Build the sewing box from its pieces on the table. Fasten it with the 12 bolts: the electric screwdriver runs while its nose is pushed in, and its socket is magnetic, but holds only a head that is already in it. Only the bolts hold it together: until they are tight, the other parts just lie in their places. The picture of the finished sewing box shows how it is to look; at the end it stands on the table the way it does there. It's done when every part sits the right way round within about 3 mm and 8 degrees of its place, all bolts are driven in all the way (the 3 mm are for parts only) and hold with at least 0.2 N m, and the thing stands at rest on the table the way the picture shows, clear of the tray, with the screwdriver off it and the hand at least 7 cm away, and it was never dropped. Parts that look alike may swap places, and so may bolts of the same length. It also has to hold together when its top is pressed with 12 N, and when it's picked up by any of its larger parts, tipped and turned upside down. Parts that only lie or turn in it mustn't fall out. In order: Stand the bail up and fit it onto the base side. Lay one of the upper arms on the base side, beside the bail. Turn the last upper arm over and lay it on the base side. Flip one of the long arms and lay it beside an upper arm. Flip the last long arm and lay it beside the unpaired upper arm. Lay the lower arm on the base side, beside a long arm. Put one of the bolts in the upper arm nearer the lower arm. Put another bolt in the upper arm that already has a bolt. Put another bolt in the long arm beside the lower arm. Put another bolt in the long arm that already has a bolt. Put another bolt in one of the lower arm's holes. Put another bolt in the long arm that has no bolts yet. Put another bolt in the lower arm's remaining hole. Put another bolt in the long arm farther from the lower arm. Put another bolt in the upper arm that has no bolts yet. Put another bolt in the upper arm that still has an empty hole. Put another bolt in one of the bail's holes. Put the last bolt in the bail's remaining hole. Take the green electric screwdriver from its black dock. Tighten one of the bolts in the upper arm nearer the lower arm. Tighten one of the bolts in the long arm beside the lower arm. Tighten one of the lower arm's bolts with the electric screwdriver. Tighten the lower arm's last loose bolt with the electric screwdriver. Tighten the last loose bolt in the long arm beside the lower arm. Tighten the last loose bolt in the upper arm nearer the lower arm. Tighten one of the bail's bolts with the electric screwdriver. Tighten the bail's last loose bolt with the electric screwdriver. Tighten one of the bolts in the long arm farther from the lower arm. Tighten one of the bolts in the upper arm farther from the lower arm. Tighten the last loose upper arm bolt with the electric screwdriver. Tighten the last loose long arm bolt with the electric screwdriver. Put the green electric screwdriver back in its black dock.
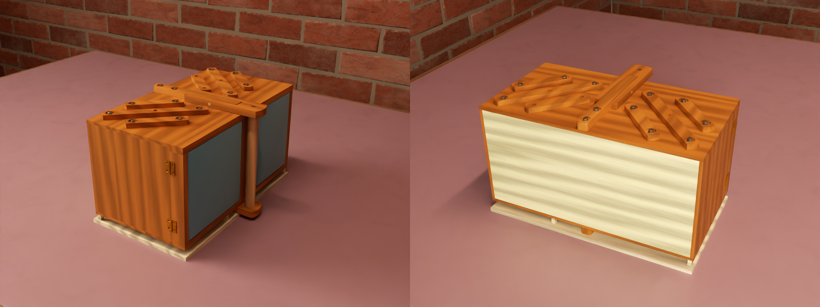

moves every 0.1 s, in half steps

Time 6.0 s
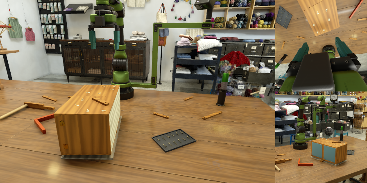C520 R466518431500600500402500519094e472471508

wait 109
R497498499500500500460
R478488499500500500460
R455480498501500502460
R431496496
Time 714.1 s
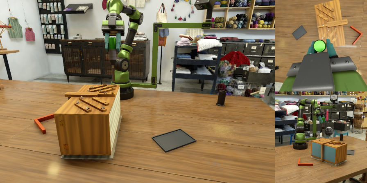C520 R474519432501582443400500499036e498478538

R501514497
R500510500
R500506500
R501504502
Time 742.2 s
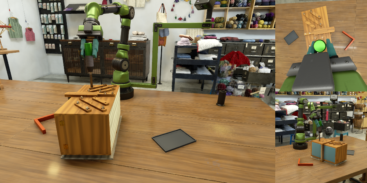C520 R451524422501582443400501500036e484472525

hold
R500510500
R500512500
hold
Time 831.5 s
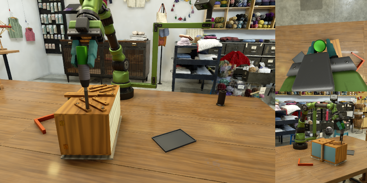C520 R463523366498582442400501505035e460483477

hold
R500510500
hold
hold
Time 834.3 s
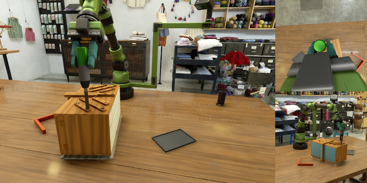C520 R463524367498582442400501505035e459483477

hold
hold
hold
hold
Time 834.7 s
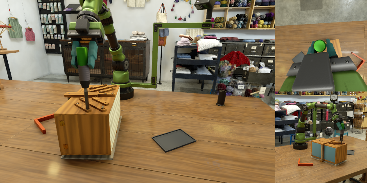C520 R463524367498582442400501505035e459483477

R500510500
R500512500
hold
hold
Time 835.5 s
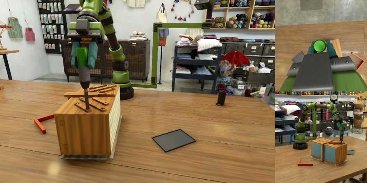C520 R463524367498582442400501505035e459483477

hold
hold
hold
hold
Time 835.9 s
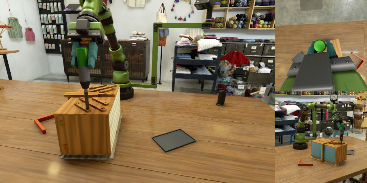C520 R463525367498582442400501505035e459483477

hold
R500510500
hold
hold
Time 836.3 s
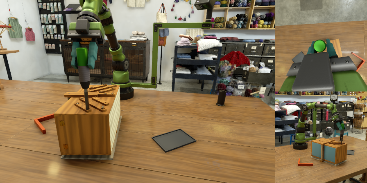C520 R463525366498582442400501505035e459483477

R500510500
hold
hold
hold
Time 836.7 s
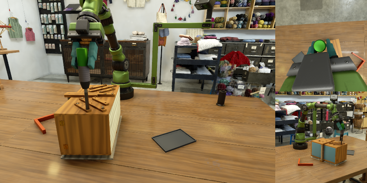C520 R463525366498582442400501505035e459483477

R500510500
hold
hold
R500510500
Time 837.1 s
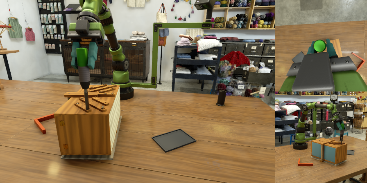C520 R463525366498582442400501505035e459483477

hold
hold
hold
hold
hold
hold
R500512500
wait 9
R500510500
R500500500
R501490502
R501488502
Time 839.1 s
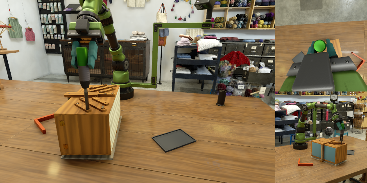C520 R463524366498582442400501505035e459483477

R501478502
R511466503
R524460502
R539464503
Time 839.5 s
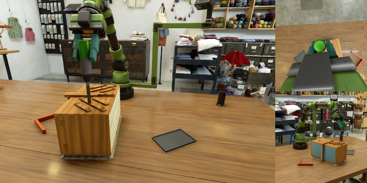C520 R465518367498582443400501505035e461483476

R549476504
R541494504
R527510503
R513512502499502498500
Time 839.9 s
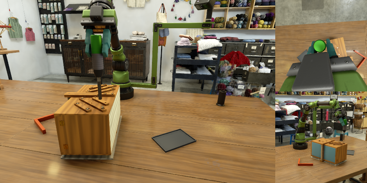C520 R473517368498582443400501505035e464482476

hold
R500500500500500500500
hold
R500498500
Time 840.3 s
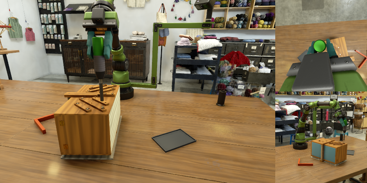C520 R474517368498582443400502506035e465482476

hold
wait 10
R500502500
R500512500e491500501
R501520502
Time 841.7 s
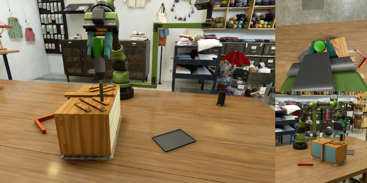C520 R474518368498582443400502506035e464482476

R501518502
R503512501
R500508500
R499504498
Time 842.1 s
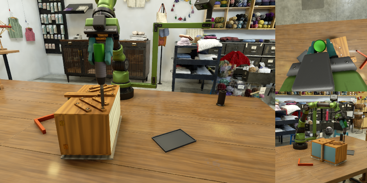C520 R474522368498582443400502506035e463482477

R499502498
R500502500
R500502500
R500504500
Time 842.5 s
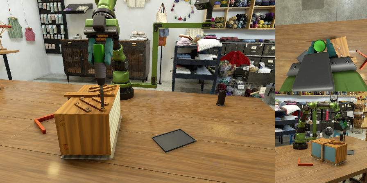C520 R474522367498582443400502506035e463482477

R500506500
R500510500
R500512500
R500512500
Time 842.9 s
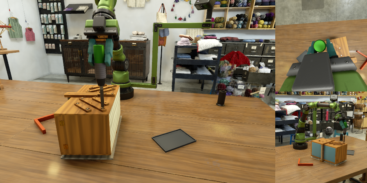C520 R474523367498582442400502506035e463482477

R500512500
R500510500
hold
hold
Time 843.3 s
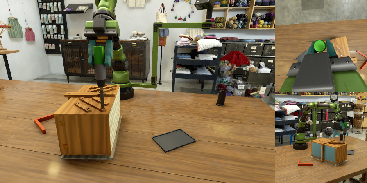C520 R474523368498582442400501506035e463482477

hold
hold
hold
hold
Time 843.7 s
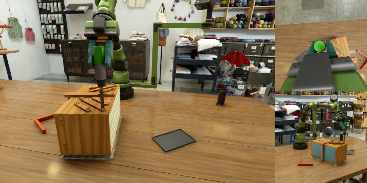C520 R474523368498582442400501506035e463482477

hold
hold
hold
hold
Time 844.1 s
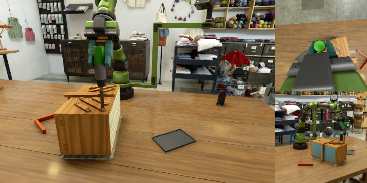C520 R474523368498582442400501506035e463482477

R500510500
hold
hold
hold
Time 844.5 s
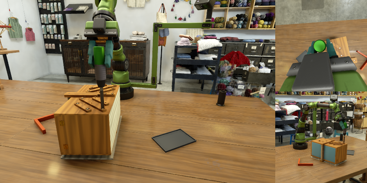C520 R474524368498582442400501506035e463482477

hold
R500510500
hold
hold
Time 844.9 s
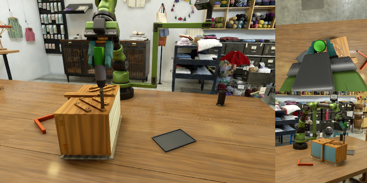C520 R474524368498582442400501506035e463482477

R499510498
hold
hold
hold
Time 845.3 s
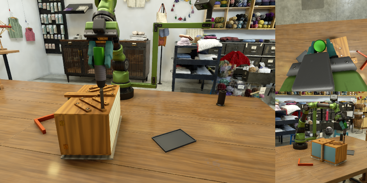C520 R474524367498582443400502506035e463482477

hold
hold
hold
hold
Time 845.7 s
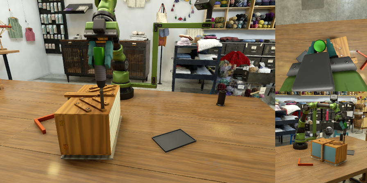C520 R474524367498582443400502506035e463482477

R500510500
R500512500
hold
hold
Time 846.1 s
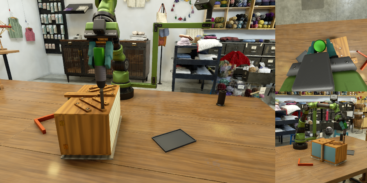C520 R474524368498582442400501506035e463482477

hold
hold
hold
hold
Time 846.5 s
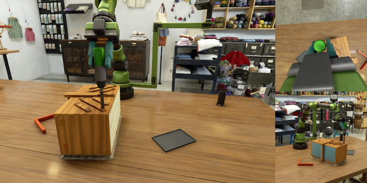C520 R474524368498582442400502506035e463482477

R502512499
hold
R500510500
hold
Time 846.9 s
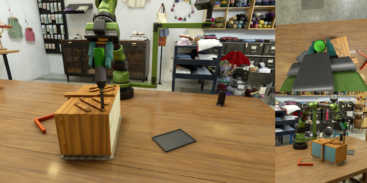C520 R474525368498582442400501506035e463482477

hold
hold
hold
hold
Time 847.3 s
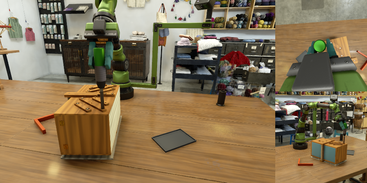C520 R474525368498582442400501506035e463482477

hold
R500510500
hold
hold
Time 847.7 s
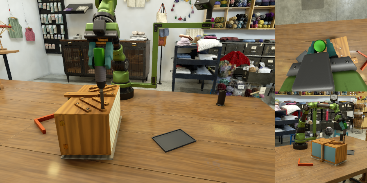C520 R474525368498582442400501506035e463482477

hold
hold
R502510499
hold
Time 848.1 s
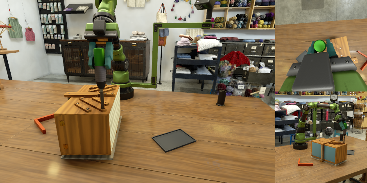C520 R474525368498582442400501506035e463482477

R500510500
hold
R500510500
hold
